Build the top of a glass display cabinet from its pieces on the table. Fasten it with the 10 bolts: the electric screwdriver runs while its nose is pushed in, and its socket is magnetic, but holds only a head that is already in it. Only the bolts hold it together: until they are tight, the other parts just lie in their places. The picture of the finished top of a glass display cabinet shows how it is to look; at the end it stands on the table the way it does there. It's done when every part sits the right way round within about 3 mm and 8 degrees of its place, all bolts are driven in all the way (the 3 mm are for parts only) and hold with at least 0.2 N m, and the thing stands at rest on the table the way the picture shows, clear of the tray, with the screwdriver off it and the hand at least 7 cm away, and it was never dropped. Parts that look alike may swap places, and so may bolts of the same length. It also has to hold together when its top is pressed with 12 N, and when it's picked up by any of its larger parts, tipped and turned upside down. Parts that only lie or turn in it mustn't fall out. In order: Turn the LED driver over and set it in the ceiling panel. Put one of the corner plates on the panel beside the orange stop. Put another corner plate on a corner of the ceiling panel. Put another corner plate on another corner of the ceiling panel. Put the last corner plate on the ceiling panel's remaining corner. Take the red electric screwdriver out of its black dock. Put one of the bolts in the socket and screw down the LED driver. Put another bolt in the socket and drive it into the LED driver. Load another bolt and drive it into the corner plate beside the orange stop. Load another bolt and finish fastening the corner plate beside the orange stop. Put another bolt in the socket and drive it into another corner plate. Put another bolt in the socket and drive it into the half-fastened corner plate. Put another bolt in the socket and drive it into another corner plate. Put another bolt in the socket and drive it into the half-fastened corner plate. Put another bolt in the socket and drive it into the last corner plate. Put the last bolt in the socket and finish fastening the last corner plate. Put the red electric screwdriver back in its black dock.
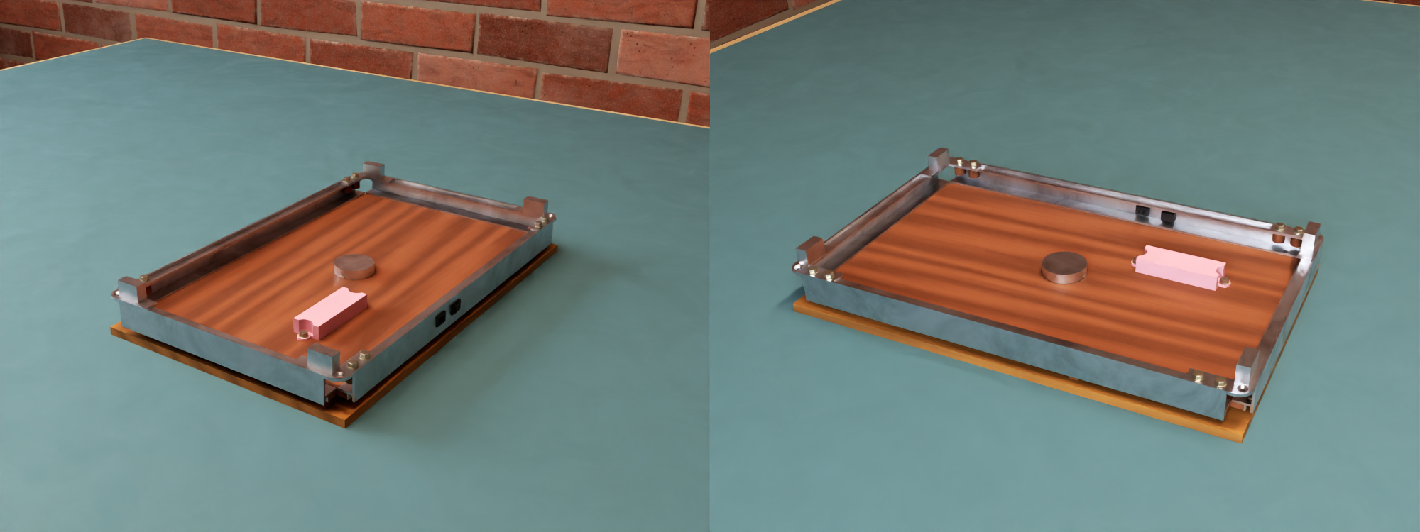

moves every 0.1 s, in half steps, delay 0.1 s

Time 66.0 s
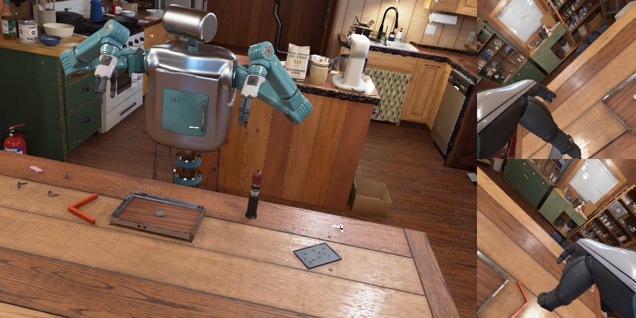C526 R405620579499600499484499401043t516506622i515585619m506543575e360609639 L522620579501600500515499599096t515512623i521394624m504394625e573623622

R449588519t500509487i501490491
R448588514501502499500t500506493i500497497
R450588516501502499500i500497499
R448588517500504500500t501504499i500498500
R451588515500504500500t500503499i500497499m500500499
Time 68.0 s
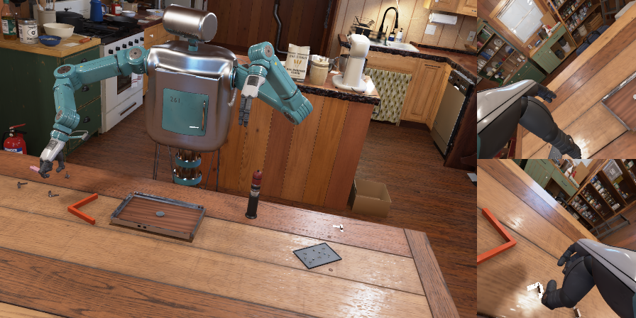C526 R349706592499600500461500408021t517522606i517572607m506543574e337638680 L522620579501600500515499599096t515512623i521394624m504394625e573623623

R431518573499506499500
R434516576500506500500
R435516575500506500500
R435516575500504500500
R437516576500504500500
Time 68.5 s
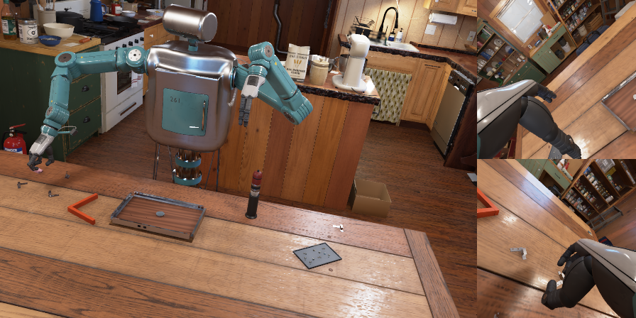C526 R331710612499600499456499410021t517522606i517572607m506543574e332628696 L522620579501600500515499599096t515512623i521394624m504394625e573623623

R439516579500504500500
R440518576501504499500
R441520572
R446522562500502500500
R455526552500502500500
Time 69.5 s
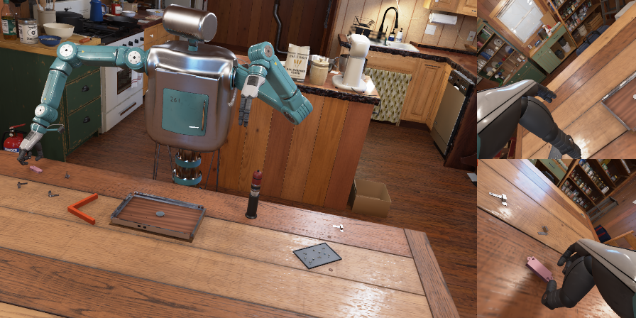C526 R309722639500600500453500412021t517522606i517572607m506543574e331619706 L522620579501600500515499599096t515512623i521394624m504394625e573623623

hold
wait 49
R503502497
R506502495
R510502493
R510502493
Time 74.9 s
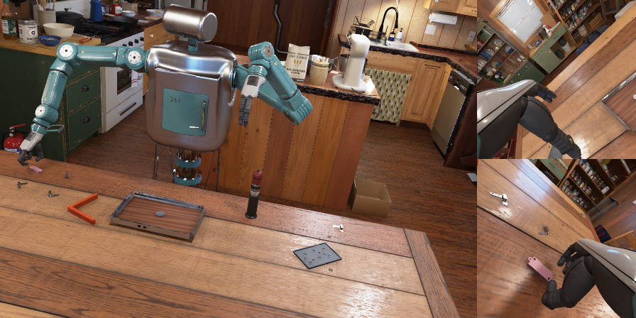C526 R309722638500600500453500412021t517522606i517572607m506543574e331620706 L522620579501600500515499599096t515512623i521394624m504394625e573623623

R509504495
R509504495
R510504496
R510504496501502501500
R510504496
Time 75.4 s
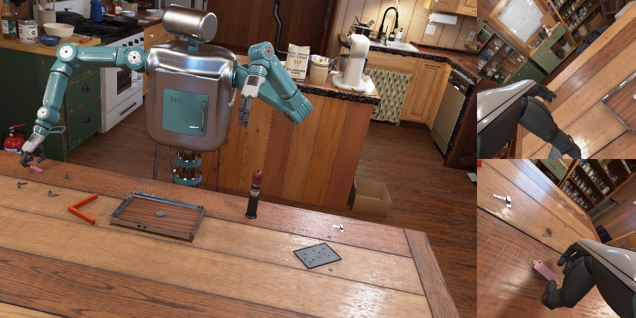C526 R312723637500600500453500412021t517522606i517572607m506543574e331621705 L522620579501600500515499599096t515512623i521394624m504394625e573623623

R510506493
R509506492
R509506495
R507506496
R507506496
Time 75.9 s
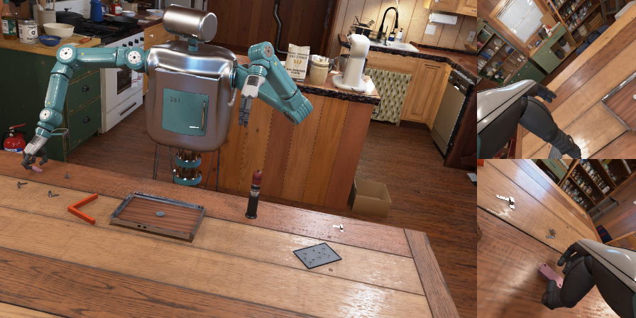C526 R315725635499600500452500412021t517522606i517572607m506543574e331623704 L522620579501600500515499599096t515512623i521394624m504394625e573623623

R507506496
R507506496
R507506496
R504506496
R504506496
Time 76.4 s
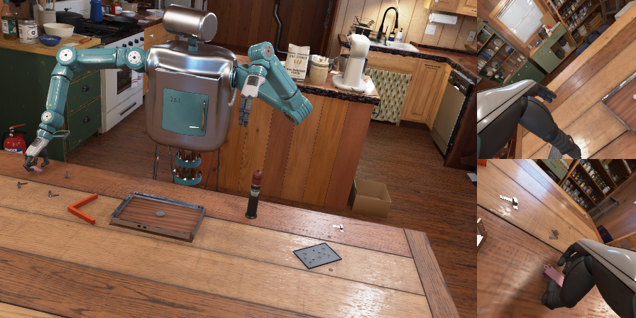C526 R317726634499600500452500412021t517522606i517572607m506543574e331624703 L522620579501600500515499599096t515512623i521394624m504394625e573623623

R503506497
R501506499
R501506499
R501506499
R501506499
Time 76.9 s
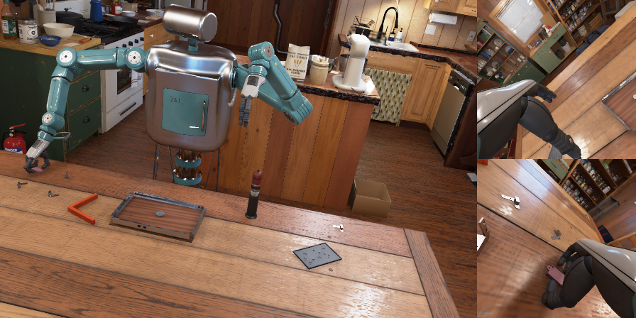C526 R317728634499600500452500412021t517522606i517572607m506543574e332626703 L522620579501600500515499599096t515512623i521394624m504394625e573623623

R500506500
hold
R501504501
R501504501
hold
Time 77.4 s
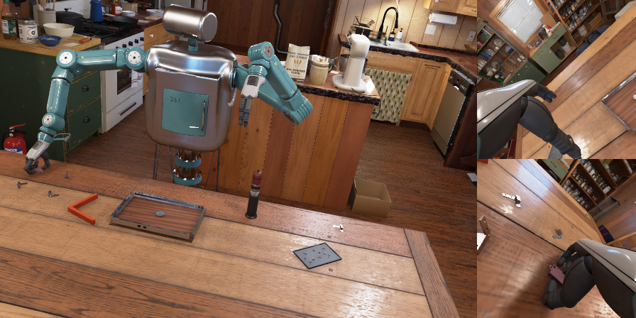C526 R317729634499600500452500412021t517522606i517572607m506543574e332627703 L522620579501600500515499599096t515512623i521394624m504394625e573623623

R500504500
R500506500i500501501
R500500500
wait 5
Ri500502501
Rt500501500i500500501
Rt500502500i500498500
R500500500t500504499i500496499m500500498
Rt500506498i501494498m500500497
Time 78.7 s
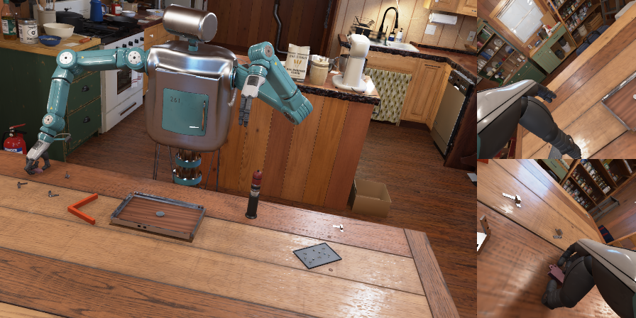C526 R317729634499600500452500412020t517523606i517571608m506543574e332627703 L522620579501600500515499599096t515512623i521394624m504394625e573623623

Rt499500500i500501500m500500501
Rt500498501i500502501m500500502
hold
hold
Rt501500500
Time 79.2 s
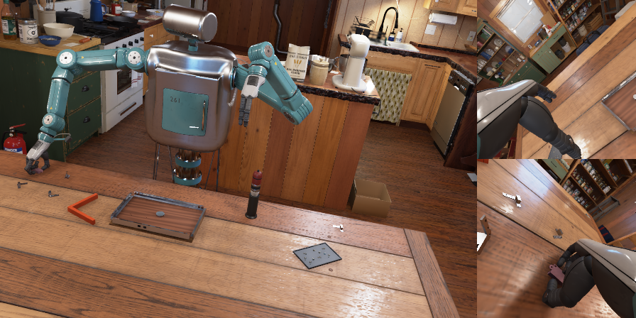C526 R317729634499600500452500412018t517523607i517570608m506543574e332627703 L522620579501600500515499599096t515512623i521394624m504394625e573623623

Rt500505500i500495500
Rt500505500
Ri500495500
Ri501495500
Rt501502500i501495500
Ri501495500
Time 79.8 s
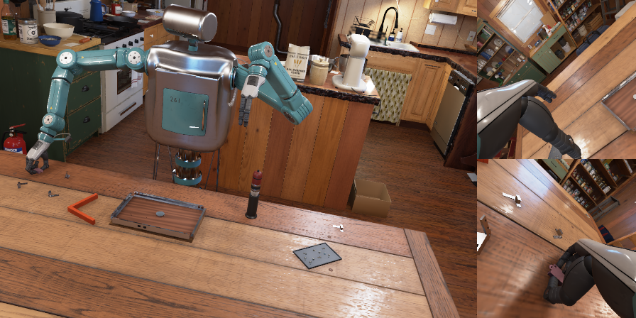C526 R317729634499600500452500412009t517529607i518563608m506543574e332627703 L522620579501600500515499599096t515512623i521394624m504394625e573623623

Ri500499500
Rt500501499i500498499m500500499
Rt499503498i500497498m500500497
Rt500504497i501495497
Rt500504498m500500497
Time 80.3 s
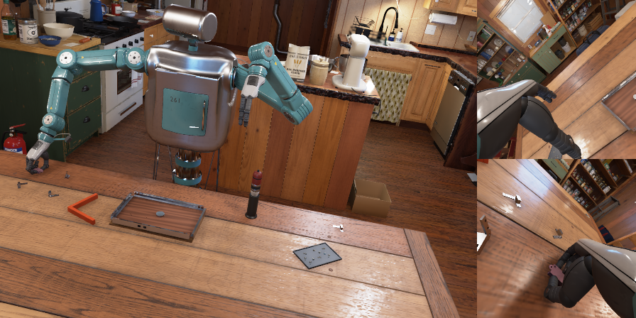C526 R317729634499600500452500412007t518530606i518562608m506544572e332627703 L522620579501600500515499599096t515512623i521394624m504394625e573623623

Rt500505498i501493497m500500497
Rm500500497
Rm500500497
Rm500500497
Rm500500497
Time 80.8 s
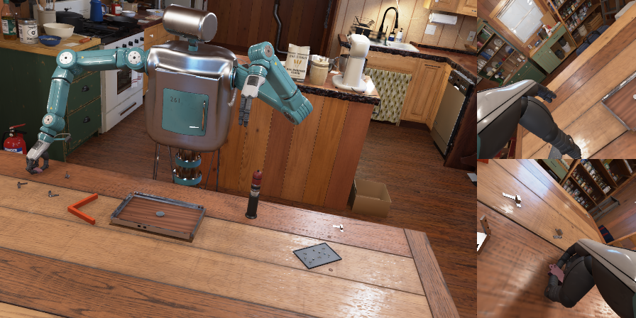C526 R317729634499600500452500412007t518531606i518562608m506544568e332627703 L522620579501600500515499599096t515512623i521394624m504394625e573623623

Rm500500497
Rm500500497
Rm500501498
Rt500504498m500501498
Rm500501499
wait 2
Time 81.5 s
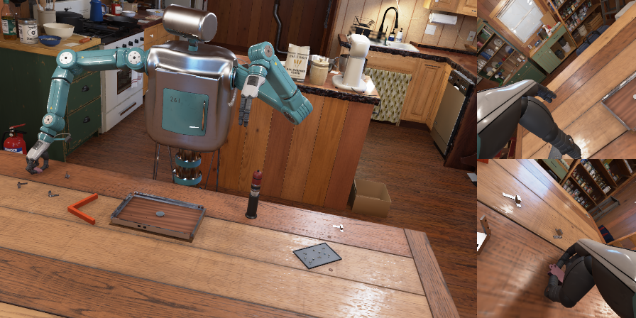C526 R317729634499600500452500412008t518531606i518562608m506545563e332627703 L522620579501600500515499599096t515512623i521394624m504394625e573623623

hold
hold
hold
hold
hold
hold
hold
hold
hold
hold
hold
Rt499504498
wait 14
Lm500502500
Li498500500m500519499
Li496500500m500544485
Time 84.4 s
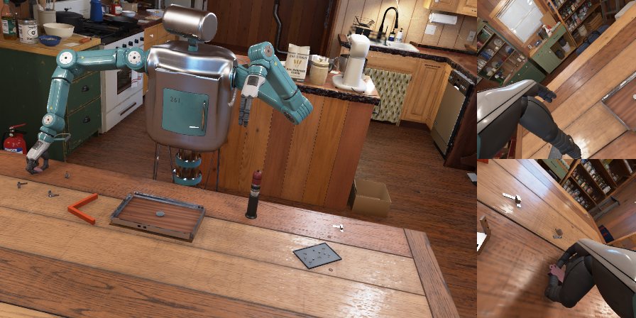C526 R317729634499600500452500412008t517531607i518562608m506545563e332627703 L522620579501600500515499599096t515512623i521394624m504395625e573623623

Li495500500m501555462
Lm502541456
Li498500500
Lm501504487
Lm501501493
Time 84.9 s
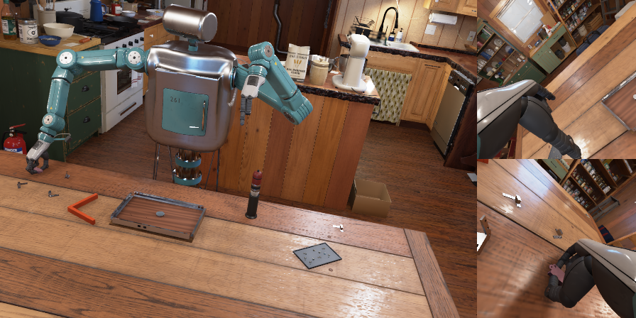C526 R317729634499600500452500412008t517531607i518562608m506545563e332627703 L522620579501600500515499599071t515512623i516395624m506456580e573623623

Lm500500495
hold
hold
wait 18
Ri502492496
hold
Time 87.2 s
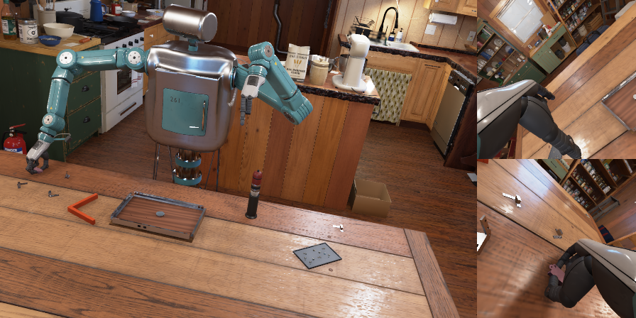C526 R317729634499600500452500412008t517531607i518562608m506545563e332627703 L522620579501600500515499599072t515512623i516394624m506456574e573623623

hold
hold
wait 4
Lt500499500i500501500
R509486498501500499500 L484512501500508506500t500494502i500506502e510502508
R519464494503500497500 L465530500499518511500t500488501i500511501e519504518
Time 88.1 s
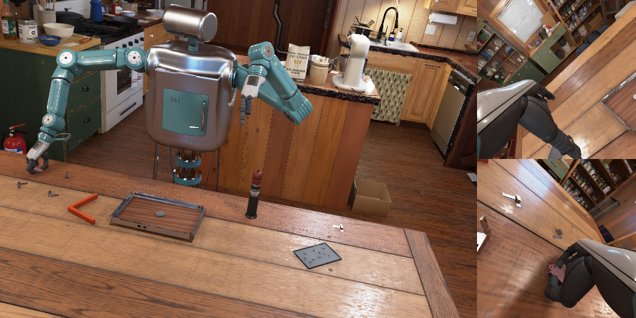C526 R318728633499600501452500412007t517531607i519562608m506545563e332626703 L521621579500600500517500598069t515511623i516396624m506456574e574623623

R536450486504502496500 L448546502501528516500t500486500i500515498e524510524
R556450479505502493500 L438554503499534520500t500489498i500512496
R575456473508504490500 L428560503497538524500t500491493i500510489
R585458469511504488500 L420560504499542528500t500489486i500511484e492564512
R592460465511504485500 L419560509497546532500t500489485i500511487
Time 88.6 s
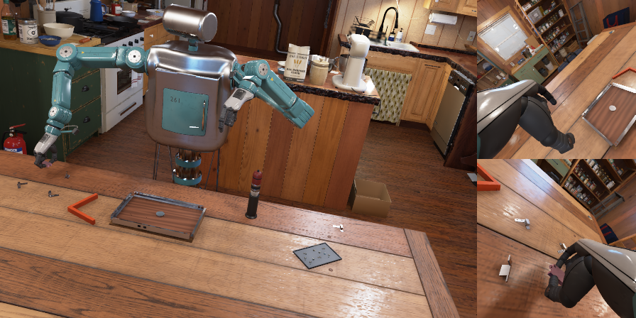C526 R334716628506600506450509414007t517531606i519562608m506545563e331622703 L503635580482598502546506588038t516491618i516419614m506456574e576632627

R592462465511504485500 L420560513494546538500t501490488i501509493
R595464465511504485500 L423558519489548542500t500495495i500503499
R595466465511504485500 L421558523483548547500i500502500
R597464464512504484500 L422554530475546550500
R595462462512506484500 L422552539468542551500t501496499i501504499m500500499
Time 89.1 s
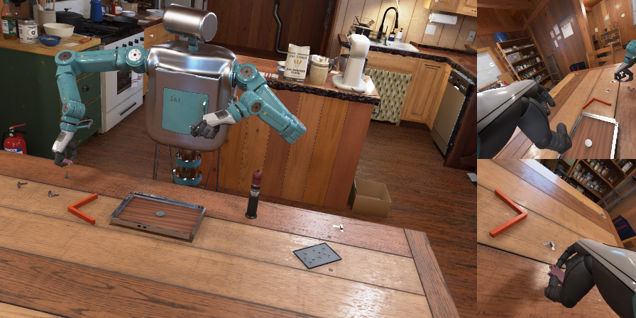C526 R357707620519597514449522417007t517531607i519562608m506545563e332627697 L483648584452587506570534562025t516482607i516427608m506456574e574648633

R593460462514506482500 L427550542461532546500t501492498i501508497m500500497
R590460465514506482500 L433550539458522540500t501490497i502509496
R591460466514506479500 L437548532460516531500t500501500i499497501m500501500
R591464466515506478500e525524429 L441546521468510521500t500504501m500500502
R591466466518506475500 L448542512480504510500
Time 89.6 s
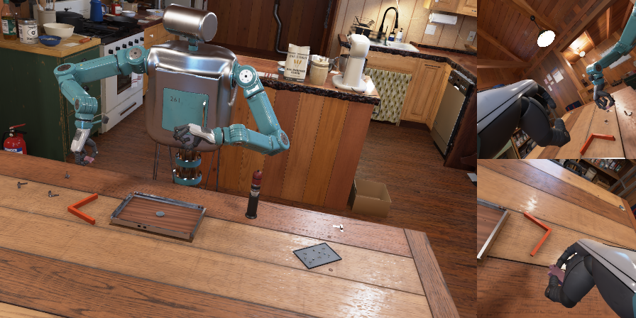C526 R385696610538589526450543425007t517531607i519562608m506545563e338637678 L463662594424564494561575524018t517477606i517430607m506457573e560673649

R592466465520508474500 L457538506490502504500
R594464464523510471500 L474524502496500501500m500500501
R592464465524510467500 L490510501
R589466468527512462500
R588470472532514455500t501504498
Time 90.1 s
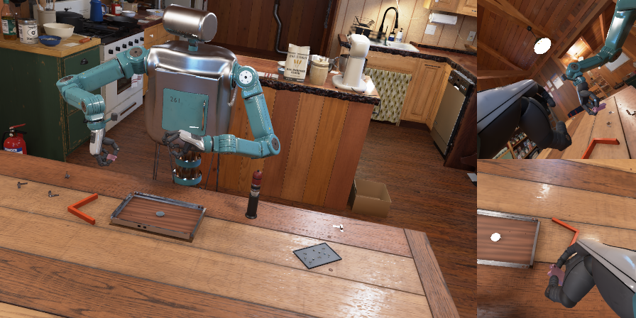C526 R408687603560571537458567439007t517531606i519561608m506545563e346642662 L456667594422562491560578521022t517479606i517427608m506457574e554677650

R585476475540518445500
R579482477547520439500
R570488485550522433500
R563490492552522429500
R563490495552522429500
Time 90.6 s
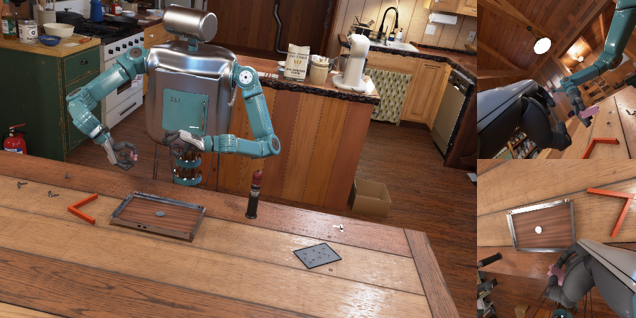C526 R432679597592504540503599483007t518531607i519561608m506545563e362654652 L456667594422562491560577521022t517479606i517427608m506457574e554677650

R565486495552522432500
R568480492546520440500
R568478492539518448500
R566478492530514459500e545534508
R556482493523510469500
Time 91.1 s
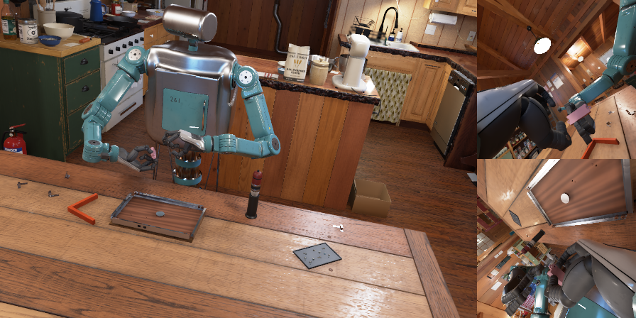C526 R449672595583446515552584515007t518531607i519561608m506545563e376667654 L456667594422562491560577521022t517479606i517427608m506457574e554677650

R536488495515506481500
R514496498
hold
R500500500
hold
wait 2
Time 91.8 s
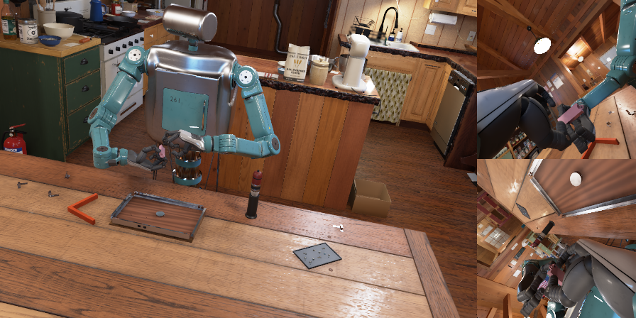C526 R454670594579439509559578519007t518531607i519561608m506545563e380669654 L456667594422562491560577521022t517479606i517427608m506457574e554677650

hold
hold
hold
hold
hold
hold
hold
hold
hold
hold
hold
hold
hold
hold
hold
hold
Ri500493497
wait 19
Rt499504498
hold
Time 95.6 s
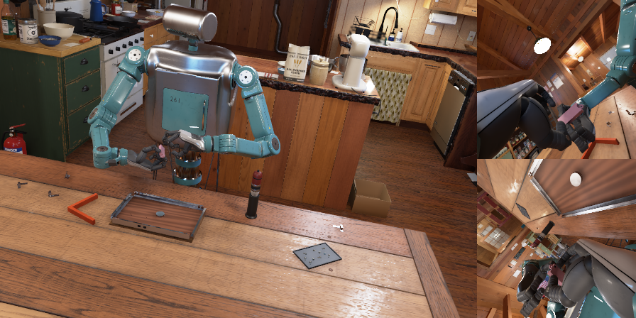C526 R454670594579439509559578519007t518531607i518561608m506545563e380669654 L456667594422562491560577521022t517479606i517427608m506457574e554677650

hold
hold
hold
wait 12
L494502503500502500500t500497500i500502500
L487508509500504500500t500498500i501503499m500500499
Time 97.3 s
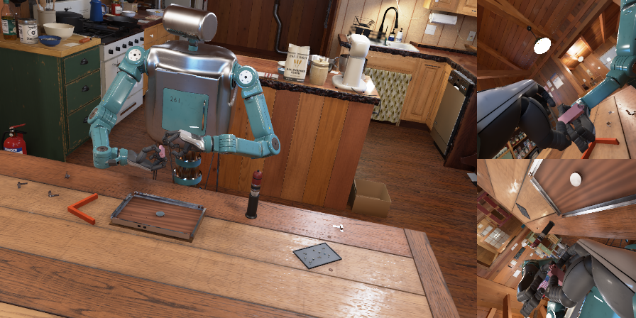C526 R454670594579439509559578519007t517531607i518561608m506545563e380669654 L456667595422562491560577520021t517478606i517428608m506457574e554677650

L482512513501506501500t500496499i501505498m500500497
L480514513501506501500t500495499i501505498
L478516509t500495499i500504499m500500497
L480516505i500503500m500500497
L486512502t500497500i500503500m500500497
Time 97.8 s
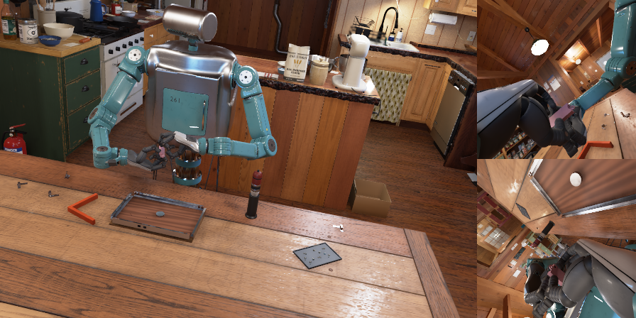C526 R454670594579439509559578519007t517531607i518561608m506545563e380669654 L451671597422562495560578519011t517472605i518434606m506456570e550679651

Lt500503501i499497502m500500504
hold
Lt500504501
Li500499500
hold
Lt501495500i501505500
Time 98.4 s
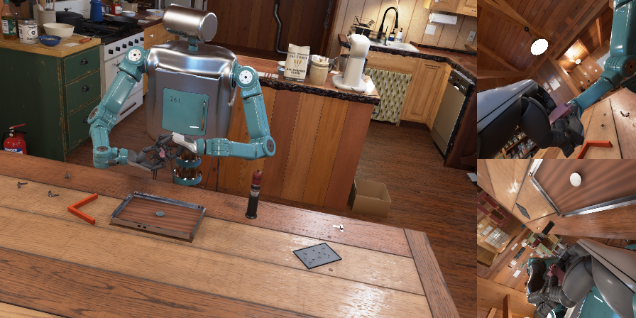C526 R454670594579439509559578519007t517531607i518561608m506545563e380669654 L450671597422562494560578519016t517475606i517431608m506457574e550679651

hold
Li500505500
Li500505500
Lt499503500i500505500
Li500503500
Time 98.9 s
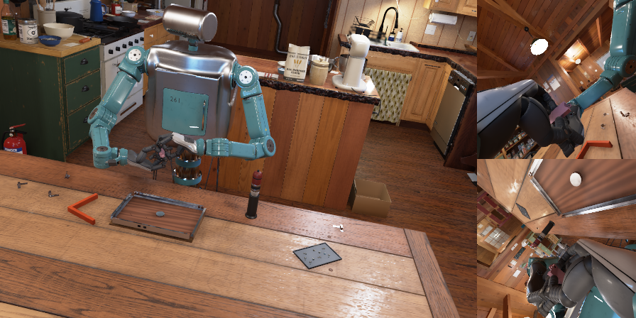C526 R454670594579439509559578519007t517531607i518561608m506545563e380669654 L450671597422562494560578519009t517471607i518438608m506457574e550679651

Lt500500499i500501499
Rt501504498 L500502500t501496499i501503498m500500497
Lt501494498i501505497
Lm500500497
Lt500495498i501506497m500500497
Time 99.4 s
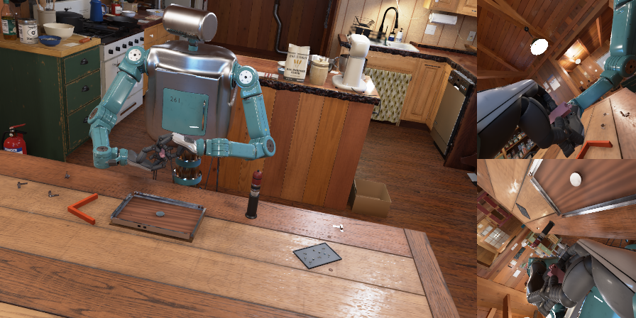C526 R454670594579439509559578519007t517531607i518561608m506545563e380669654 L450671597422562494560578519008t518470606i518438608m506456571e550679651

Lm500500497
Rt500502499i501496498 L500500500m500500497
Rt500501500i500499500 Lt500496498m500500497
Rt500499500i500501500 Li501507497m500500497
Rt500498500i500502500 Lm500500497
